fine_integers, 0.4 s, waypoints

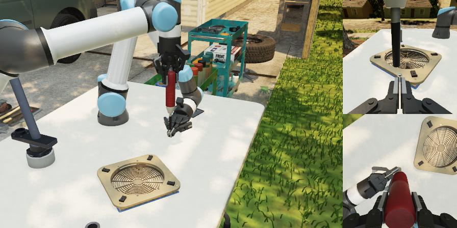R 435 238 329, 3 -1 -100, -50 -87 0, 35. L 432 265 94, 0 -98 -19, -100 0 0, 2. Camera 871 -792 732, -35 83 -44, 92 39 1
43477,23830,32871,30298,-8055,443,3548,43207,26473,9399,13504,-13497,11167,186

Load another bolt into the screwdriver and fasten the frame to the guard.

43140,24074,32576,30336,-7953,446,2565,43192,26476,9409,13504,-13498,11162,0
